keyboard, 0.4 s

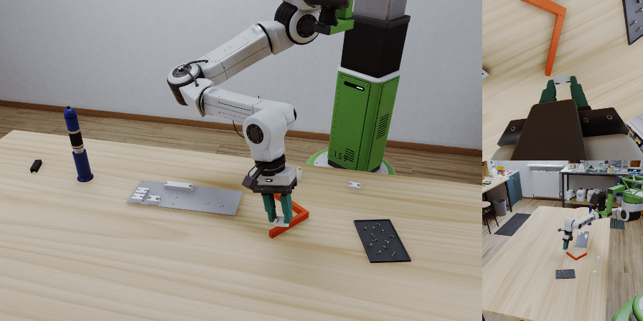R 91 643 780, 19 97 -18, 89 -25 -39, 31. Base. Camera 721, 0 53 85, 100 0 0

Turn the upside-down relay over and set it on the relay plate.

> a89 r1 w33 k9 q2 j5 x10
